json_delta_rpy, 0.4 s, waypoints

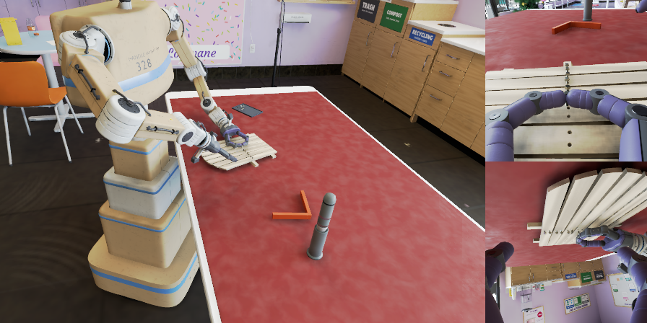R 392 -58 107, 24 72 -65, -87 45 19, 110, tips 0 -64 146, 0 63 147. L 431 117 33, 72 -67 -18, -68 -73 0, 0, tips 0 9 130, 0 -7 131. Base. Camera 693 -1058 758, -18 81 -56, 97 25 6

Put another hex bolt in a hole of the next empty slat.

{"right": {"position": {"x": 0.0, "y": 0.6, "z": 0.0}, "rotation": {"roll": 0.0, "pitch": -0.2, "yaw": 0.0}, "thumb": {"thumb_x": 0.0, "thumb_y": -0.4, "thumb_z": -0.2}, "index": {"index_x": 0.0, "index_y": -0.3, "index_z": -0.1}}, "left": {"position": {"x": 1.9, "y": 0.5, "z": 2.0}, "rotation": {"roll": 0.5, "pitch": 0.2, "yaw": 0.0}, "thumb": {"thumb_x": 0.0, "thumb_y": -3.6, "thumb_z": -2.8}, "index": {"index_x": 0.0, "index_y": 6.9, "index_z": -3.9}}, "base": {"forward": -0.2, "left": 0.5, "turn_left": 0.0}}
